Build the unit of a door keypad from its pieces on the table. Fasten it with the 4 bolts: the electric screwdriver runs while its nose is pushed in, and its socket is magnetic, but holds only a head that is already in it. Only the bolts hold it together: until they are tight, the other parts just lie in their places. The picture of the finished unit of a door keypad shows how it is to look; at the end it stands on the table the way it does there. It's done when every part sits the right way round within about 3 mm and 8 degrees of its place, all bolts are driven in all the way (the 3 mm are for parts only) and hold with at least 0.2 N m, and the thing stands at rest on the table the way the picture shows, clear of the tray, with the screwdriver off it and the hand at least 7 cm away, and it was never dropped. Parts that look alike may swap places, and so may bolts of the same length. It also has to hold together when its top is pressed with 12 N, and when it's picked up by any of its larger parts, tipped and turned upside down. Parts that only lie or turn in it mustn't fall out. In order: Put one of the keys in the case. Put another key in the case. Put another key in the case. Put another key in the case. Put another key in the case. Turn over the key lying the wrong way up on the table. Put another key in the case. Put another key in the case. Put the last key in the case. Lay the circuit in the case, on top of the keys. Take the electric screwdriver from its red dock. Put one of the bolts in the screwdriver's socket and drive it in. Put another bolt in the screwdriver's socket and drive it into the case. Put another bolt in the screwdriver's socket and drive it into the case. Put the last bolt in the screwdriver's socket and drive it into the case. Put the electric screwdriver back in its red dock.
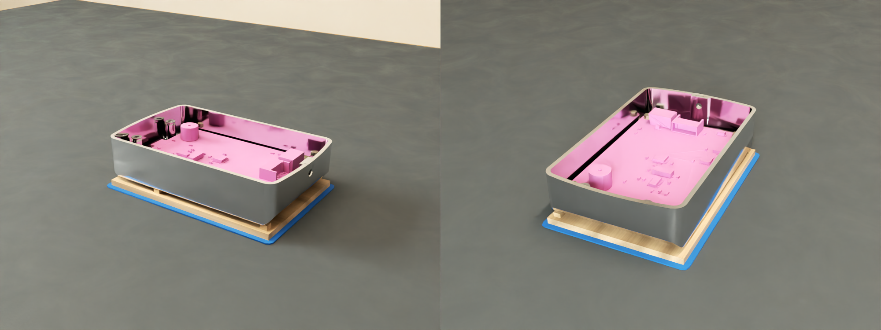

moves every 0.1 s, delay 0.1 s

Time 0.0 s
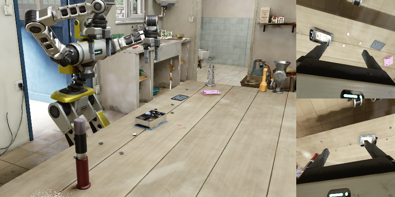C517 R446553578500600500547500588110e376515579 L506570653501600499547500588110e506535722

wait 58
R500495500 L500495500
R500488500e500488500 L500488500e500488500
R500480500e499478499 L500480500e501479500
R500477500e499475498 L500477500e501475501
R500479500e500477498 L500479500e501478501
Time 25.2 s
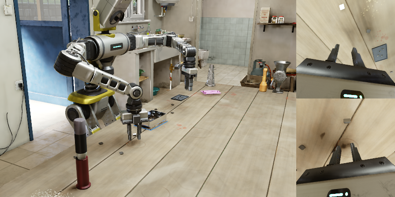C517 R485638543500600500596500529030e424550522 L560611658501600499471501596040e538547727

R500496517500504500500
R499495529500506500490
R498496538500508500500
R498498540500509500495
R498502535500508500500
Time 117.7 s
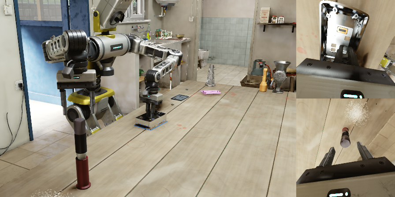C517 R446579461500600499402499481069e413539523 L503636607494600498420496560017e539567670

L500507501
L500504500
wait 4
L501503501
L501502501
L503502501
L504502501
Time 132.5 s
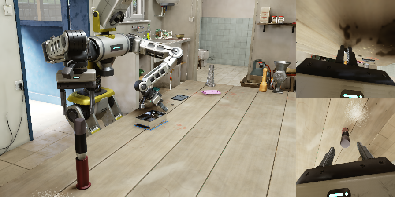C517 R446579461500600499402499481069e413539523 L527640649566571526463501593011e541564673

hold
L500500500500500500519
hold
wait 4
L500499500
L502492501499500503500
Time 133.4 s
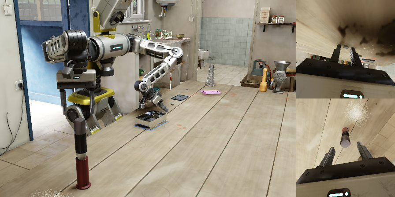C517 R446579461500600499402499481069e413539523 L527640649566571526463501593030e541564673

L505487503497500506500
L509492508494500514500
L513500511491500523500
L515503512490500526500
L515503512489500526500
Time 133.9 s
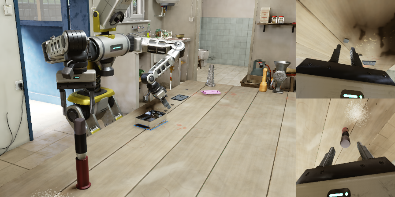C517 R446579461500600500402500481069e413539523 L531636652549585519463501593030e545555690

L515503511489500526500
L514502511490500524500
L511501509491500519500
L508501506494500514500
L505501503497500508500
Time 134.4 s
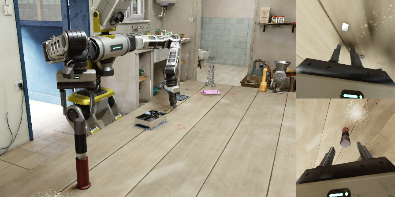C517 R446579461500600500402500481069e413539523 L539637658507600502463501593030e541549721

hold
hold
hold
hold
hold
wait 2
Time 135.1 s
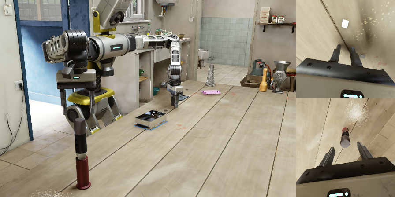C517 R446579461500600499402499481069e413539523 L540638659500600500463501593030e540549724

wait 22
L498500499500506500500
L495500497500516500500e502496495
L492500494500525500500
L491500493500531500500
L490501493500534500500
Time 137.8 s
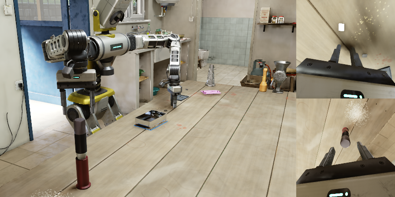C517 R446578461500600499402500481069e412538523 L538637658501600499484501599030e541548722

L490500492500534500500
L490500492500534500500
L490500492500534500500e504495488
Re502503500 L490500492500534500500
L490500492500534500500e503495488
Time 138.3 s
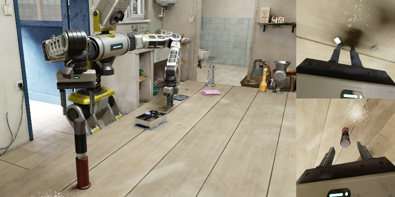C517 R446578461500600499402499481069e412538523 L533638654501600499546500589030e543547716

Re502502500 L490500493500534500500
L491498493500533500500e502504494
L492502494500528500500
L494507497500520500500
L496509498500511500500
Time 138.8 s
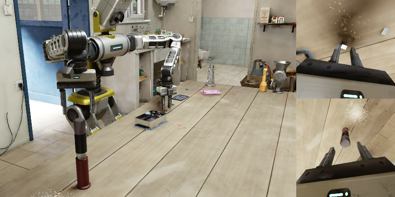C517 R446578461500600499402499481069e413539523 L528638650501600499589500546030e544548711

L498511499500504500500
L500508500
L500504500
hold
hold
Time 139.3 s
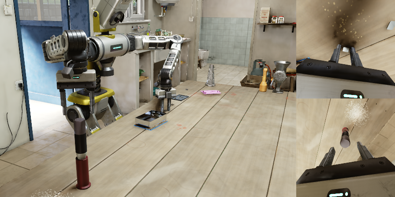C517 R446579461500600499402500481069e413539523 L526641649501600499593500536030e544550709

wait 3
L500502500
L501499500500499500500
L501497500
L501496500
L500498500
L500500500500499500500
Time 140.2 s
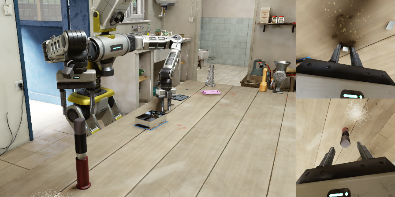C517 R446579461500600499402499481069e413539523 L527641649500600499593500537030e544549710

L500500500
L500500500500500500477
hold
hold
L500500500
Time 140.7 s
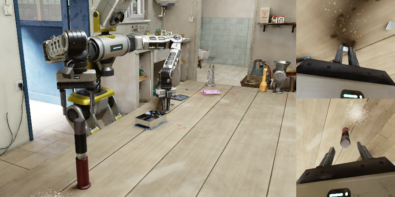C517 R446579461500600499402499481069e413539523 L527641649500600499593500537017e544549710

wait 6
L500499499500498500500
L499492496500491500500
L497485492500483500500
L496480488500476500500
L495478484500472500500
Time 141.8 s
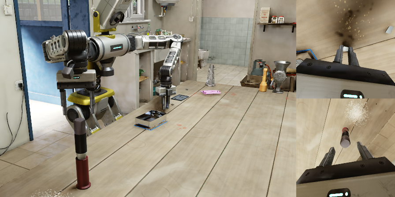C517 R446579461500600499402499481069e413539523 L526636647500600499584500553017e544548709

L494480481500470500500
L493484479500469500500
L493489477500469500500
L492493476500469500500e502499475
L492497474500469500500
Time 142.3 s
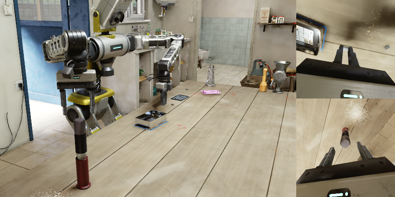C517 R446579461500600499402499481069e413539523 L522627636501600499542500591017e546547701

L492499473499469500500
L491500472499469500500
L491499472500469500500
L490500472500469500500
L491500472500469500500
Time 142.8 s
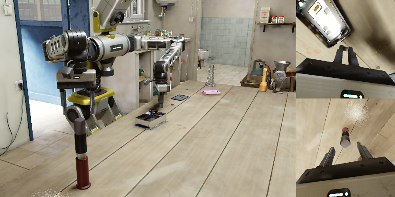C517 R446579461500600499402499481069e413539523 L517626621500600500484500599017e545549685

L492500473499469500500e494502473
L492501475499469500500
L493501478500471500500
L494502481500475500500
L495505482499479500500
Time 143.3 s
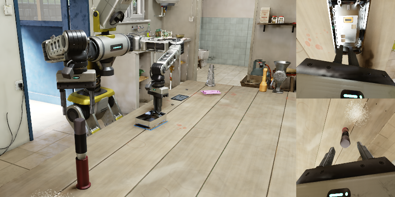C517 R446579461500600499402499481069e413539523 L513627607500600500433500574017e542551671

L496508484499483500500
L497506490500491500500
L499502497500497500500
hold
hold
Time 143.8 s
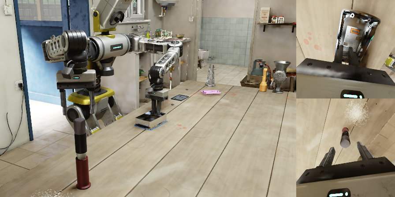C517 R446579461500600499402499481069e413539523 L511629602500600499419501559017e540554665

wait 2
L500501500
L500508499497500499500
L500515499494500498500
L500516499
L500513499498500499500
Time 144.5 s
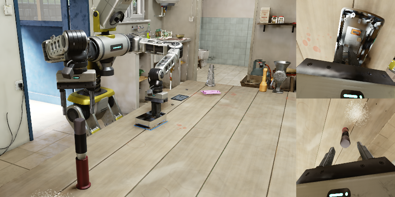C517 R446579461500600499402499481069e413539523 L511634601501600494420505559017e540556667

L500511500
L500508500499500500500
L500504500
hold
hold
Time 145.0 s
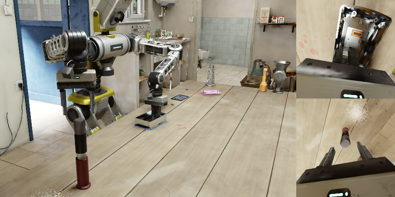C517 R446579461500600499402499481069e413538523 L511638601502600492420506559017e540558667

hold
hold
L500502500
L500503500
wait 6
L500503501
L500502502
L500502503
L500502503
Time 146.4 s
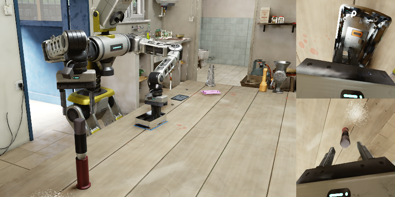C517 R446579461500600500402499481069e413539523 L511638601502600492420506559017e540558667

L500502503
hold
L500503501503500498500
L500503500504500497500
hold
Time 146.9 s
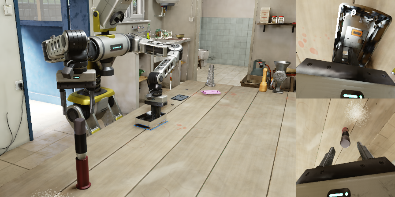C517 R446578461500600499402499481069e413538523 L511638602504600494420506559017e540558666

hold
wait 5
L500502500
L500502500500500500515
L500502500500500500504
hold
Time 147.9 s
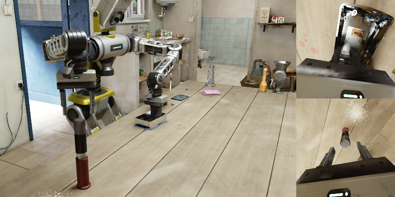C517 R446579461500600499402499481069e413539523 L511638602505600495420506559030e539558665

hold
hold
hold
L501500499
L501487500
L502473502500500500504
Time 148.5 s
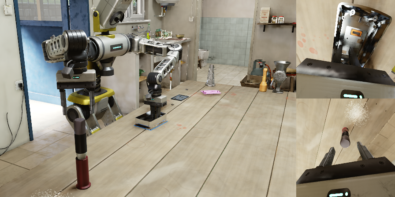C517 R446579461500600499402499481069e413539523 L511637602504600496420506559021e539558665

L506470515500499500500
L511477530
L514488541500498500500
L515496547501498501500
L516500549501498501500e507492549
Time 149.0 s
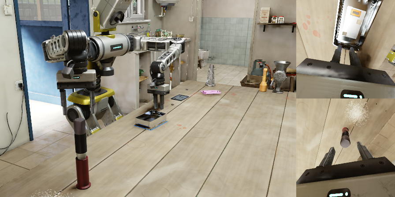C517 R446579461500600500402500481069e413538523 L516626616504600496418506557025e544550678

Re501503500 L517501550501498501500
L517500550501498501500
L517500550501498501504e494495555
L517499550501498500500
L517501550501497501500
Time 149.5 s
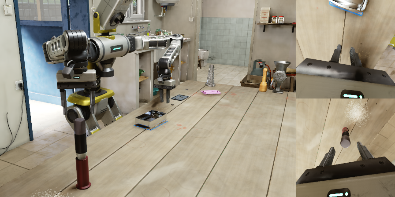C517 R446579461500600500402500481069e413540523 L526626644503600497416504554029e545547707

L517501549
L517501550501498501500e475498552
L517500550501498500500
L516501550501498500500
L515504548501498501500
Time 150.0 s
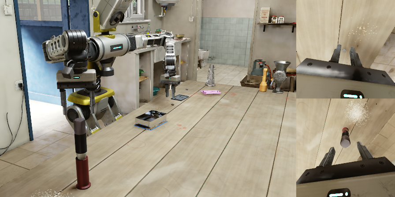C517 R446579461500600499402500481069e413539523 L535626671502600498414503551029e532547738

L515507544501498501500
L513514537501498500500
L510521530501498500504
L507523522
L506520516501499500497
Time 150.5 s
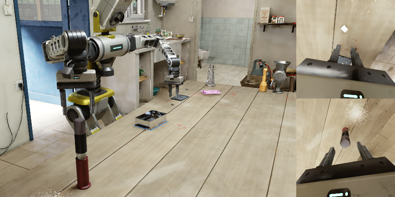C517 R446579461500600500402500481069e413539523 L542633692501600499412501548033e517550754

L504511509
hold
L500500500
hold
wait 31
L499500496500504500500
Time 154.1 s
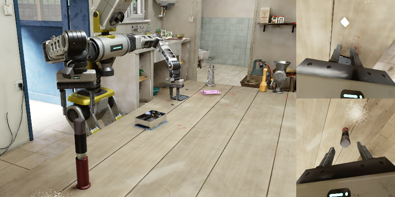C517 R446579461500600499402499481069e413539523 L544637695501600500412501547030e516551754

L497500488500511500500
L495500480500518500500
L494501474500524500500
L493501472500527500500
L494500473500526500500
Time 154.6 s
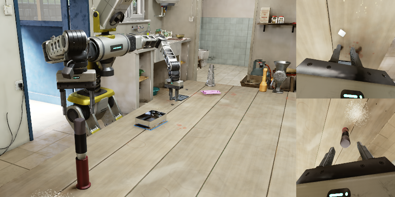C517 R446579461500600499402499481069e413539523 L542638687501600500427501568030e522551749

L495502479500520500500
L496507487500512501500
L498510494499505501500
L499510498
L500507500500500500500
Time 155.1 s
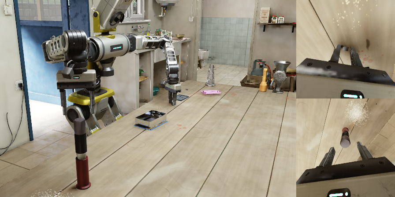C517 R446579461500600499402499481069e413539523 L539640678500600500452501587030e530552741

L500503500
hold
hold
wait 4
L500499500500501499500
L499496500500503499500
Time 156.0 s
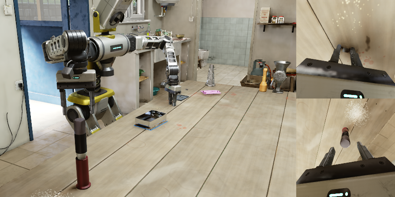C517 R446579461500600499402500481069e413539523 L539642677500600500452500588030e530552741

L499496500
hold
hold
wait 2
L500500500500500500477
hold
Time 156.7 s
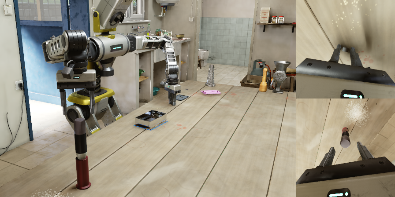C517 R446579461500600499402499481069e413539523 L539640677501600500454501589030e530552741

hold
hold
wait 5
L500498499
L498489494500498500500
L495478486500496500500
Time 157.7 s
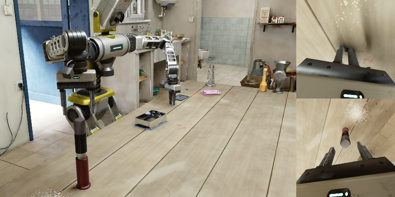C517 R446579461500600499402499481069e413539523 L539640677501600500454501589017e530552741

L493472477500494500500
L490472469500493500500
L487480462500492500500e521492467
L486489457500492501500
L486496455500492500500
